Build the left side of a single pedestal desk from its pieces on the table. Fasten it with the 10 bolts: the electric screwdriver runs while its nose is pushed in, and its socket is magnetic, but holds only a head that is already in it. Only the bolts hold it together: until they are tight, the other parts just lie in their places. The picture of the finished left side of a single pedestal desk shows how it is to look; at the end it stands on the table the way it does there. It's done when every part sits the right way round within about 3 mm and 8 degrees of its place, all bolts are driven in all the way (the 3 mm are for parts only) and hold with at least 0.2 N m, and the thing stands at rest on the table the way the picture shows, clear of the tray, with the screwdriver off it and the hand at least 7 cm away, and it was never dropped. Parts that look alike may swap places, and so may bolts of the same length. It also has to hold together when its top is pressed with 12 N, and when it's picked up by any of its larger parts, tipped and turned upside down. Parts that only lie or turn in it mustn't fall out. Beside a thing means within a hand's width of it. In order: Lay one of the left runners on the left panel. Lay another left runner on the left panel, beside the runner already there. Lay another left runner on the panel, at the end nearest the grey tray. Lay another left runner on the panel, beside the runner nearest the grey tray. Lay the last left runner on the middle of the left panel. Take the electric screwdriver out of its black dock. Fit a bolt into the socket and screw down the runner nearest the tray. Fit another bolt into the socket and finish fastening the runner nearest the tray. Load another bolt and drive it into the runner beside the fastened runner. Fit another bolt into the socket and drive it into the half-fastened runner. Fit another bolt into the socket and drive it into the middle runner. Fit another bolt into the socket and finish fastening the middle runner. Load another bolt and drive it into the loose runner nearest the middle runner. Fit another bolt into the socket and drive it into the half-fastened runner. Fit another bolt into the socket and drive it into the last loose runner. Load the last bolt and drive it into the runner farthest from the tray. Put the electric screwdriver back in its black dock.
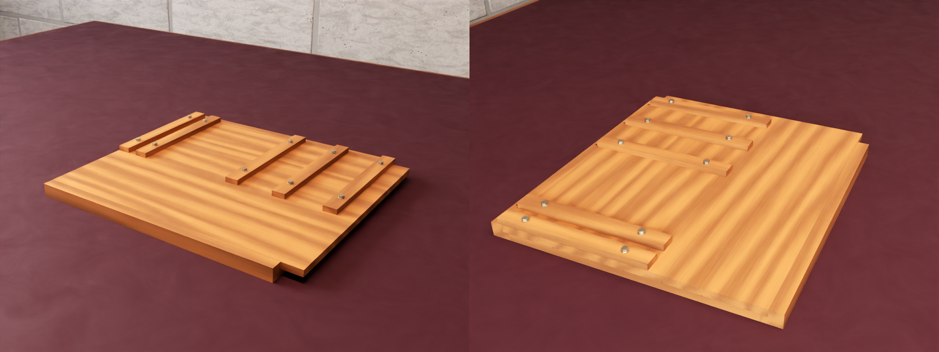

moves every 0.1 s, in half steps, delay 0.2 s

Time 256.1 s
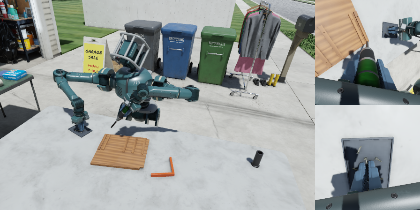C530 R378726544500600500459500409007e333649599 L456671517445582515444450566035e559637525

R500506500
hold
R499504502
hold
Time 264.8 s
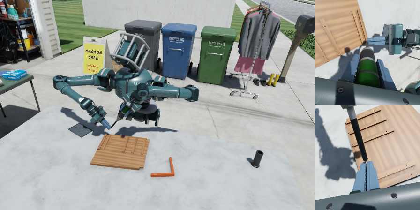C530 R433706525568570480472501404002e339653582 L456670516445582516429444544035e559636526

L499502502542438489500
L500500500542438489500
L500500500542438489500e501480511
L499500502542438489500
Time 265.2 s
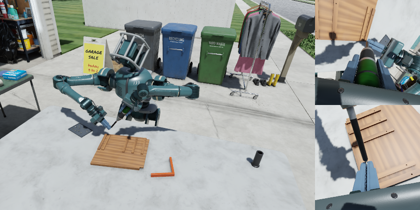C530 R433706525568570480472500404002e339653582 L457670516445582516416446491035e559633527

L501498503537442490500
R500498500 L501500503532450492500
L502500501521468494500
L500500500509486499500
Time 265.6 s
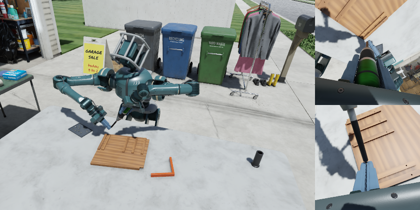C530 R433705525569570480472500404001e339653582 L457671517445582515426461444035e559630529

hold
hold
R502498501 L500498500500500500500
hold
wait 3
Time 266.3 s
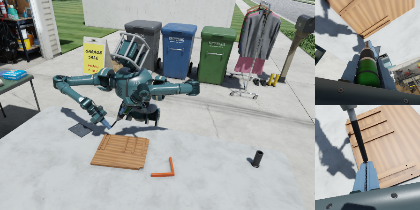C530 R433705525568570480472500404001e339653582 L457671517445582516430465438035e559629529

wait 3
R500500500501500498515
R500500500501500498510
R500502500
hold
hold
R500500500 L503492499
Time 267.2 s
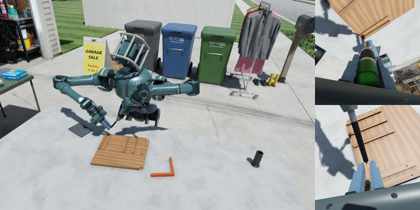C530 R433705525569570480472501404011e339653582 L457671517445582515430464438035e559629529

R500498500 L505488498500502500500
R497496501 L501484492497504497500
R491494501 L489484488492508493500
R485492501 L472486482487516487500e448466484
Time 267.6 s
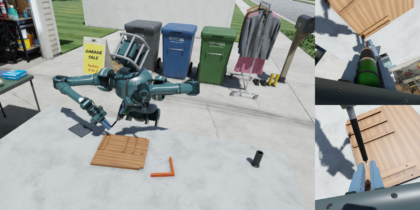C530 R433705525569570480472501404011e339653582 L458670517446582516429465439035e559629529

R480496495 L453490476481522481500
R473512486499500502500 L431494472477530475500
R467530478499500502488 L416498469476536471500
R470544471 L410502467477538469500
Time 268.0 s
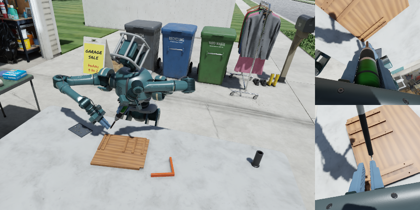C530 R430704524569570480472501404011e337654585 L451667512458590513418468453035e542621524

R475552468 L412504468477538469500
R482554473 L416508469481538470500e347496509
R488550481 L425510472486534472500
R495538490 L443512476489526477500
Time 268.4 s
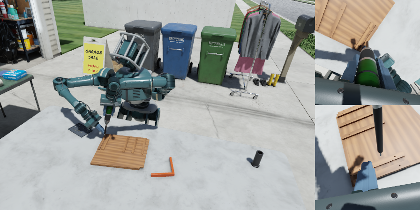C530 R424714518569570480472501404000e338660583 L432668505484598506403485483035e509618522

R501526496 L462510481493518485500
R500516500 L480510489496510492500
R499512502 L491508495
L499504497
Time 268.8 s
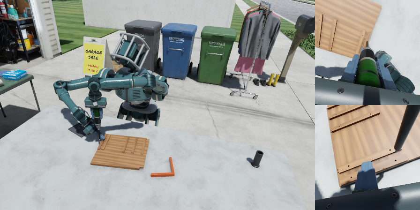C530 R423722516569570480472500404000e339663582 L420671501500600501400500501035e491621525

L501500498500500500500
R499510502
hold
hold
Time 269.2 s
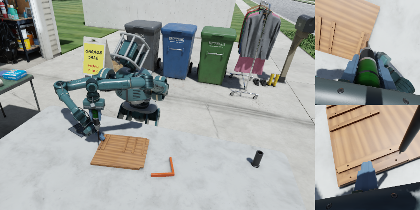C530 R423722516569569479472500404000e339664582 L420672500500600500400500502035e490622525

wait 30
L498504499
L498514499
L500524500
L501528498
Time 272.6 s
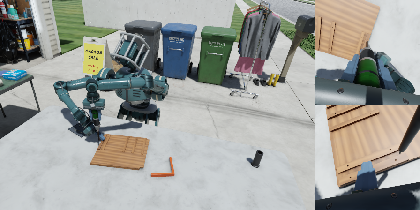C530 R423722516569569479472500404000e339664582 L420673500500600500400500502035e490622525

L501526498
L499522497
L500516500
L500510500
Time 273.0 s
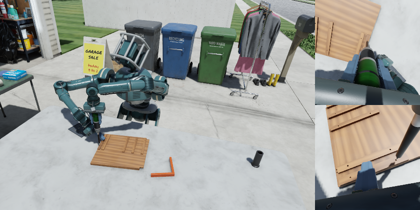C530 R423722516569569479472500404000e339664582 L420679500500600500400500502035e491624523

hold
hold
hold
hold
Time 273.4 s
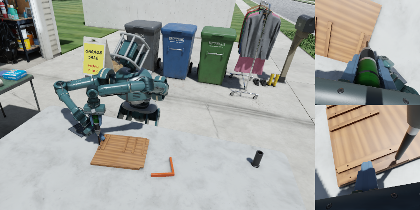C530 R423722516569569479472500404000e339664582 L420680500500600500400500502035e491625523

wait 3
L500502500
L500504500
hold
L501502498
hold
